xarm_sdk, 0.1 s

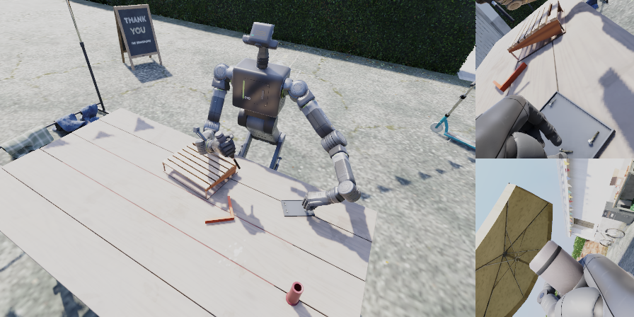R 491 88 326, -42 75 51, 90 42 11, 0, tips 36 63 103, 20 35 71, 5 34 71, -8 29 68, -21 28 66. L 457 462 32, -2 -11 -99, -14 98 -11, 1, tips 15 -35 125, 16 -59 125, 7 -43 74, -10 -41 66, -22 -40 59. Base. Camera 1292 431 948, -70 -29 -65, -42 90 5
right.set_servo_cartesian([491.3, 88.5, 326.1, 12.1, -58.5, -75.2])
right.set_gripper_position(0)
right.move_thumb(35.8, 62.6, 103.1)
right.move_index(19.7, 35.1, 71.4)
right.move_middle(5.5, 33.6, 71.1)
right.move_ring(-8.5, 29.3, 67.6)
right.move_little(-21.2, 28.1, 66.1)
left.set_servo_cartesian([456.9, 462.2, 32.3, -173.6, -1.8, -172.3])
left.set_gripper_position(13)
left.move_thumb(14.6, -34.8, 124.5)
left.move_index(15.7, -59.0, 125.3)
left.move_middle(6.6, -43.4, 74.1)
left.move_ring(-9.7, -40.7, 66.0)
left.move_little(-21.6, -39.5, 59.0)
base.move(0.0, 0.0, 0.0)

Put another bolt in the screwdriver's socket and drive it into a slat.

right.set_servo_cartesian([490.9, 88.9, 326.9, 12.2, -58.8, -75.3])
right.move_thumb(33.9, 65.7, 101.4)
right.move_index(21.6, 46.0, 55.4)
right.move_middle(5.5, 43.5, 58.1)
right.move_ring(-10.0, 42.2, 51.6)
right.move_little(-21.5, 39.0, 46.6)
left.set_servo_cartesian([456.0, 462.4, 33.6, -174.5, -2.8, -154.6])
left.set_gripper_position(14)
left.move_thumb(14.7, -34.5, 124.6)
left.move_index(15.6, -58.9, 125.1)
left.move_ring(-9.7, -40.8, 66.2)
left.move_little(-21.5, -39.5, 59.1)
